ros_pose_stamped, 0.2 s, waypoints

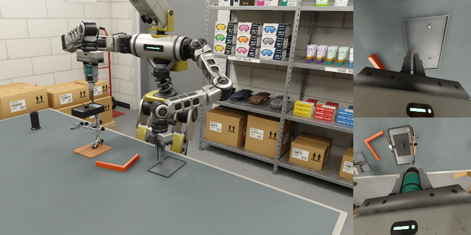R 453 -100 316, 1 -1 -100, 0 -100 1, 34. L 469 257 33, 0 0 -100, 37 93 0, 8. Base. Camera 1419 835 595, -83 -44 -33, -47 88 2
right_pose: {position: {x: 0.4532, y: -0.1000, z: 0.3161}, orientation: {x: 1.000, y: 0.001, z: 0.007, w: 0.004}}
right_gripper: {position: 0.0338}
left_pose: {position: {x: 0.4693, y: 0.2571, z: 0.0332}, orientation: {x: -0.186, y: -0.982, z: -0.002, w: 0.001}}
left_gripper: {position: 0.0077}
base: {forward: 0.0000, left: 0.0000, turn_left: 0.000}

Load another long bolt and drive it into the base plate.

right_pose: {position: {x: 0.4537, y: -0.1002, z: 0.3118}, orientation: {x: 1.000, y: 0.000, z: 0.004, w: 0.002}}
right_gripper: {position: 0.0000}
left_pose: {position: {x: 0.4703, y: 0.2576, z: 0.0344}, orientation: {x: -0.186, y: -0.983, z: -0.002, w: 0.001}}
left_gripper: {position: 0.0088}
